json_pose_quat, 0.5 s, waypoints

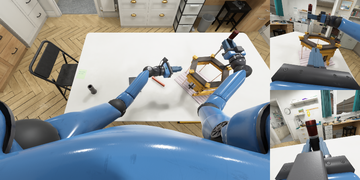R 670 -592 333, 100 1 2, 1 -100 0, 30. L 548 -304 218, 18 -98 -9, -98 -18 0, 2. Base. Head 0 64. Camera 90 1 826, 44 0 -90, 0 -100 0
{"right": {"position": [0.670, -0.592, 0.333], "rotation": [0.004, -0.700, -0.004, -0.714], "gripper": 0.030}, "left": {"position": [0.548, -0.304, 0.218], "rotation": [0.429, 0.568, -0.474, 0.518], "gripper": 0.002}, "base": [0.000, 0.000, 0.000], "head": [0.001, 1.119]}

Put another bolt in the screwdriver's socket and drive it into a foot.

{"right": {"position": [0.670, -0.592, 0.332], "rotation": [0.018, -0.700, -0.018, -0.714], "gripper": 0.000}, "left": {"position": [0.549, -0.305, 0.217], "gripper": 0.000}, "head": [0.004, 1.119]}
